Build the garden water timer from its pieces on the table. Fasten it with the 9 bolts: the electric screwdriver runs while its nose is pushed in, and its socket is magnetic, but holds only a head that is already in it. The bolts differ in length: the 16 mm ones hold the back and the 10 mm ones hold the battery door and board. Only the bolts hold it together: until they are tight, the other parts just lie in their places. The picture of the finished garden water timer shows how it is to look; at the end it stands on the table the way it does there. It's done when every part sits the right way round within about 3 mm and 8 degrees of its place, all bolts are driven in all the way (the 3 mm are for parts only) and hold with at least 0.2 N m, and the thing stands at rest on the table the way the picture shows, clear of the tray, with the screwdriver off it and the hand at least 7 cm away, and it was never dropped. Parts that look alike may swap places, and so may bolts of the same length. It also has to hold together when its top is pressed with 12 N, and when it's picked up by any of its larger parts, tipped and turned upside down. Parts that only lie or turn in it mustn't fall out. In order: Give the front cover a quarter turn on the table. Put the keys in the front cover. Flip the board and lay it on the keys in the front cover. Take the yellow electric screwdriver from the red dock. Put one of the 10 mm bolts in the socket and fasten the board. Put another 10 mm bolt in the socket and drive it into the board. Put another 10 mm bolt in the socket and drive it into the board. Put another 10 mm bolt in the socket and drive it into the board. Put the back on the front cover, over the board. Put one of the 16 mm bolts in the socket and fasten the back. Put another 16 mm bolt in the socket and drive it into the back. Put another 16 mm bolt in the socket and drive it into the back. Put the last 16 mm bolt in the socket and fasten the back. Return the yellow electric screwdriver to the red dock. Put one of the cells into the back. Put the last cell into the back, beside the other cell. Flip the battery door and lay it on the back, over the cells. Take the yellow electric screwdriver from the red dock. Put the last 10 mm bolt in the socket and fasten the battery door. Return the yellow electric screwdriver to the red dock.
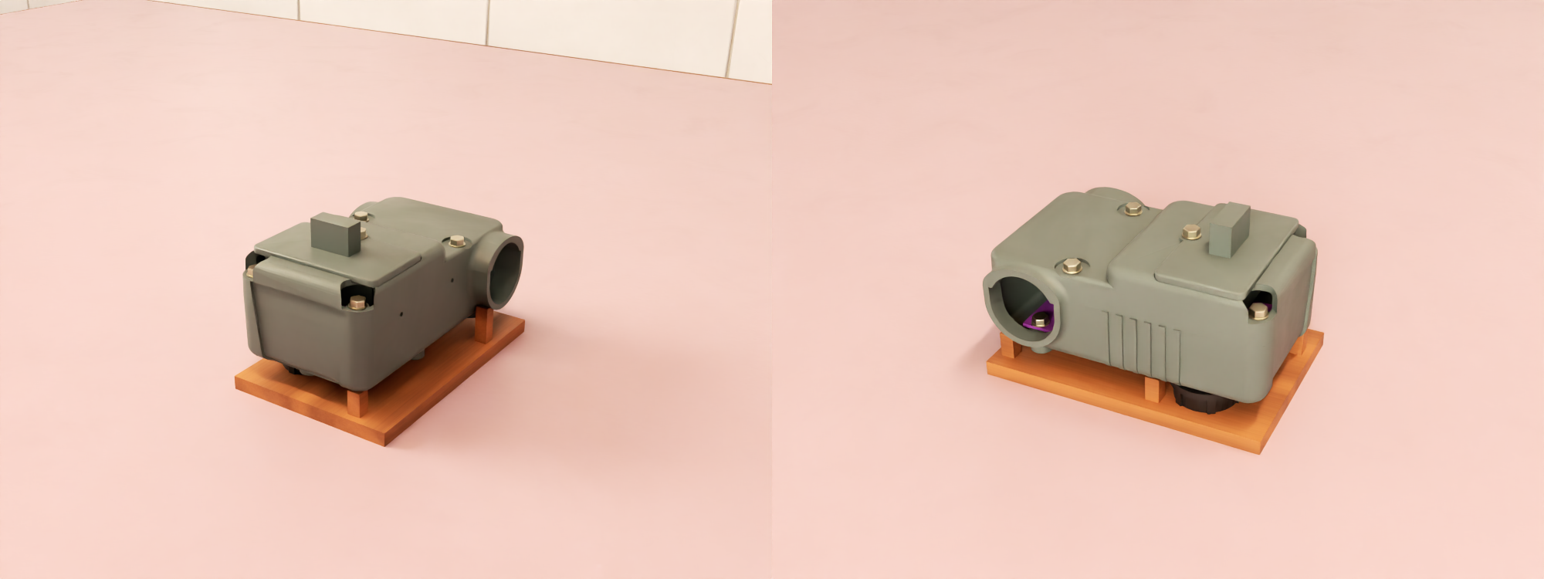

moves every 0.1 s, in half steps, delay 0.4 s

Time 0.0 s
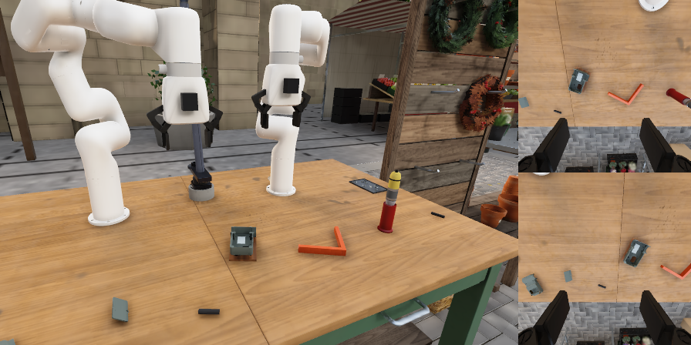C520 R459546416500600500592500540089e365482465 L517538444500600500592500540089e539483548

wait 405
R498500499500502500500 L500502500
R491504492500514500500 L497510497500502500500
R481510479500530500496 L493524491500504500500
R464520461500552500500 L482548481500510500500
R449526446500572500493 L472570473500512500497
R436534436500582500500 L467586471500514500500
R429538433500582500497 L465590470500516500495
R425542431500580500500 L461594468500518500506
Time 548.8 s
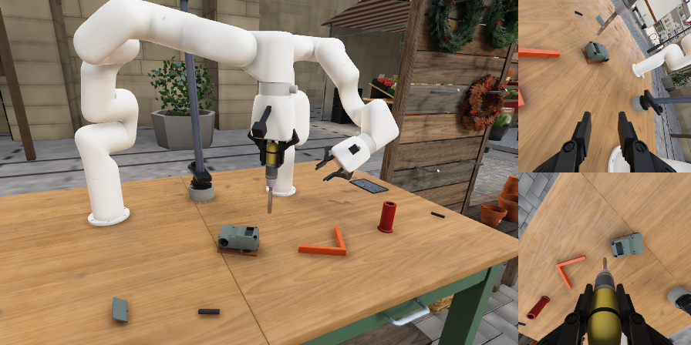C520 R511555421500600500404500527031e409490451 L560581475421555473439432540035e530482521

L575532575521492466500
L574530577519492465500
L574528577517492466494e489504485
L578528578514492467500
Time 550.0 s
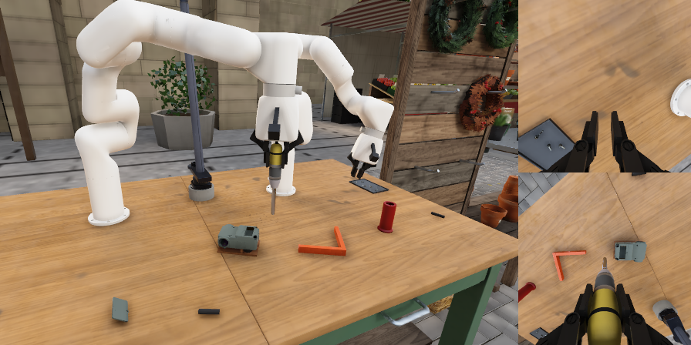C520 R513556421500600500401500514031e410490450 L605598522476597493403476503015e530482519

L567522563506500485500
L551516548505500489500
L532512531503500493500
L517506511
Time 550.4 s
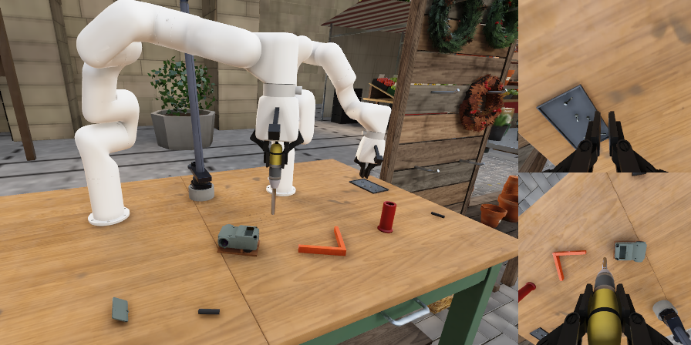C520 R513556421500600500401500514031e410490450 L620604539492600498400492500009e540482530

L507502505
hold
hold
hold
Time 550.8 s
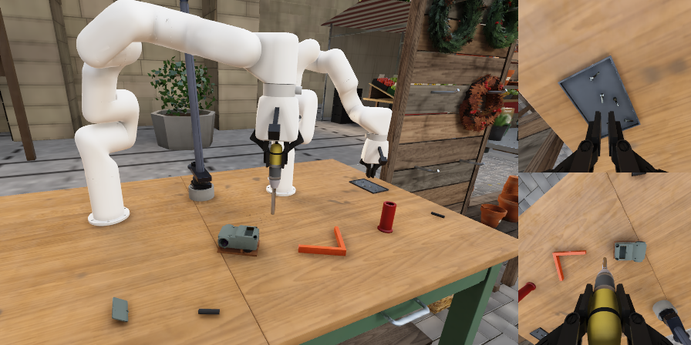C520 R513556421500600500401500514031e410490450 L631608550499600502400499500009e548484543

hold
hold
hold
hold
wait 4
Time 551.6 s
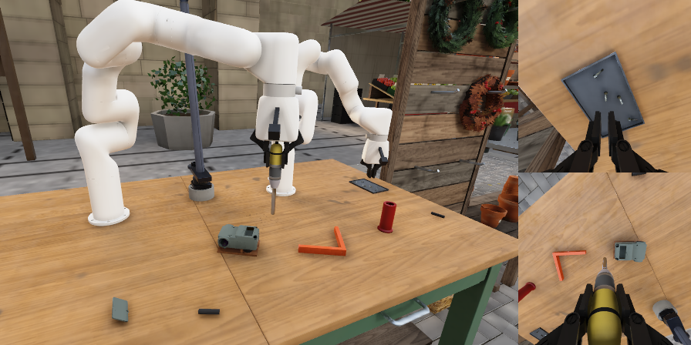C520 R513556421500600500401500514031e410490450 L631608550500600502400500500009e548484543

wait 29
L498508499499498497500
L498522499499496493500
L496534500499496491500e510506522
L498536499502496490500
L499530497501496492500
L500520496
L500512500
L500512500
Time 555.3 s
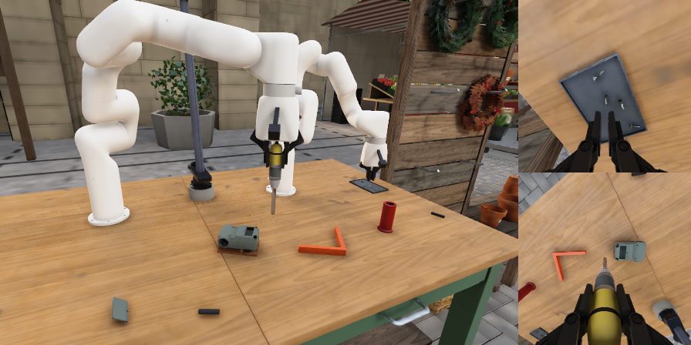C520 R513556421500600500401500514031e410490450 L631612550504600501400504498009e549485545

L499508502
hold
L501500498
L500500500500500500503
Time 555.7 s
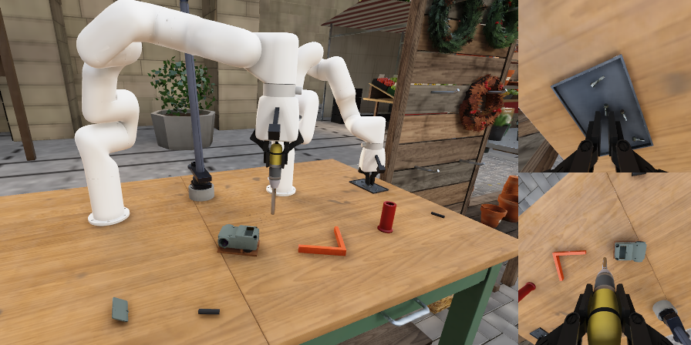C520 R513556421500600500401500514031e410490450 L631617550507600502400507496009e551486548

L500500500500500500503
L500500500500500500503
L500500500500500500503
L500500500500500500495
hold
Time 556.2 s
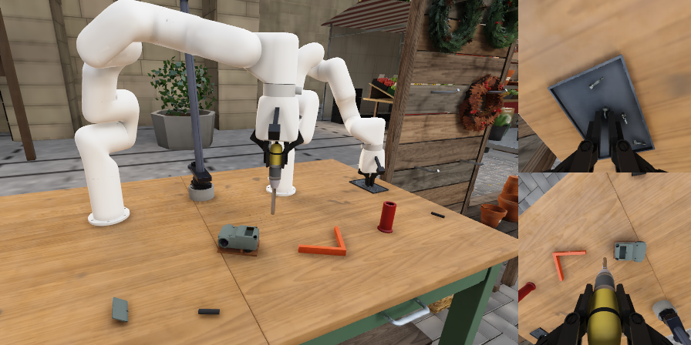C520 R513556421500600500401500514031e410490450 L631618550507600502400507496009e552487549

hold
hold
hold
hold
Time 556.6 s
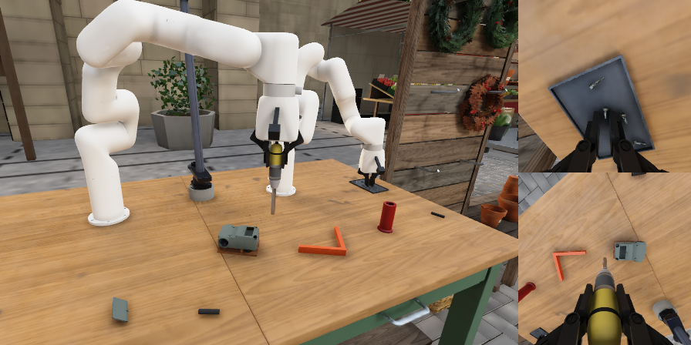C520 R513556421500600500401500514031e410490450 L631618550507600502400507496013e552487549

hold
hold
hold
hold
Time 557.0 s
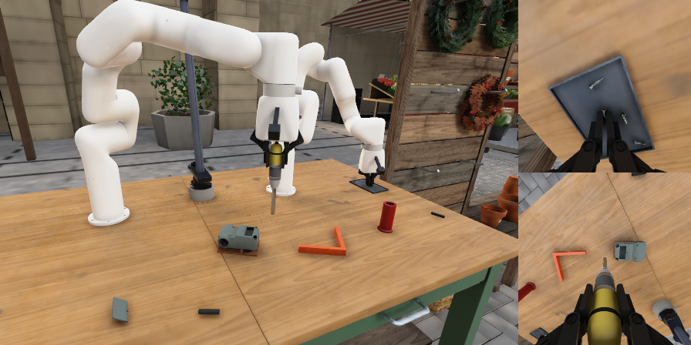C520 R513556421500600500401500514031e410490450 L631618550507600502400507496004e552487549

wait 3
L501500498
L500500496
L499502493
L499502493
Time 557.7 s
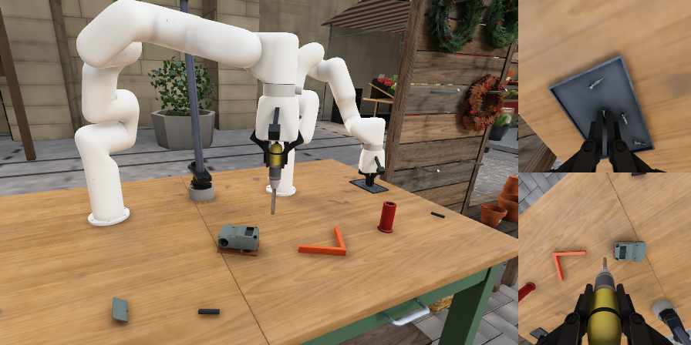C520 R513556421500600500401500514031e410490450 L631618550507600502400507496004e552487549

L498502495
hold
hold
hold
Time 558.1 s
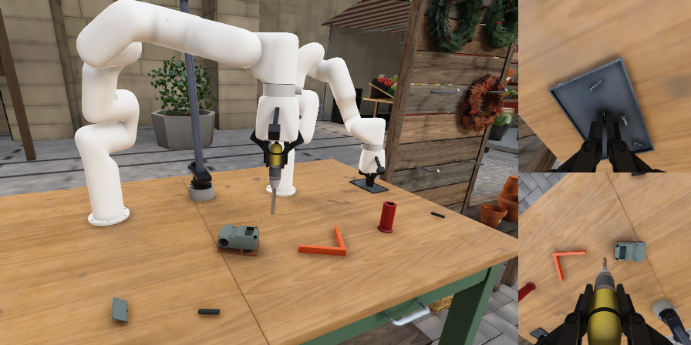C520 R513556421500600500401500514031e410490450 L631618549507600502400507496005e552487549

hold
hold
hold
hold
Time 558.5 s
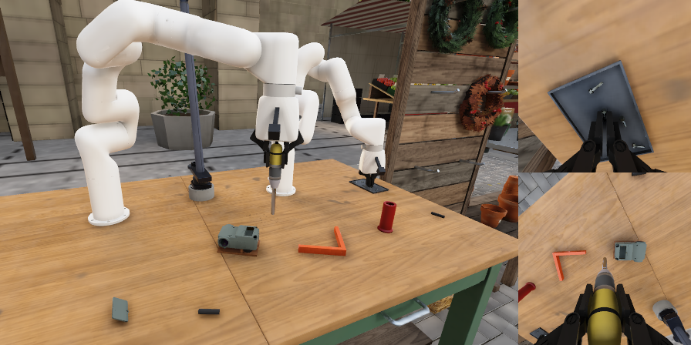C520 R513556421500600500401500514031e410490450 L631618548507600502400507496004e552486548

hold
L500502500
hold
L500502500500500500495
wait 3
L500502500
hold
